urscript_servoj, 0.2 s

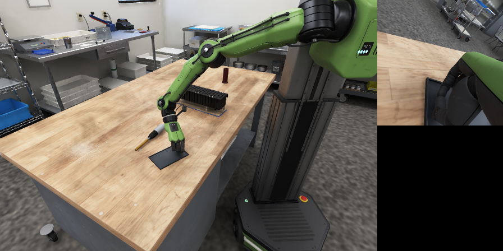R joints -56 57 43 60 44, 46 -593 6, 10 3 -99, 95 29 11, 0, tips 18 39 106, 19 52 108, 7 44 65, -10 42 57. Torso joints 747. Base. Camera 767 -576 606, -84 3 -54, 4 100 0
servoj([-0.9716, 0.9940, 0.7563, 1.0545, 0.7597])
rq_move(255)
set_thumb([0.018, 0.039, 0.106])
set_index([0.019, 0.052, 0.108])
set_middle([0.007, 0.044, 0.065])
set_ring([-0.010, 0.042, 0.057])
set_torso([0.747])
set_base([0.000, 0.000, 0.0000])

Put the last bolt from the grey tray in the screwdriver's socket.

servoj([-0.9890, 1.0171, 0.7551, 1.0852, 0.7469])
rq_move(254)
set_thumb([0.018, 0.041, 0.105])
set_index([0.020, 0.049, 0.106])
set_middle([0.007, 0.044, 0.066])
set_base([0.000, 0.000, 0.0004])
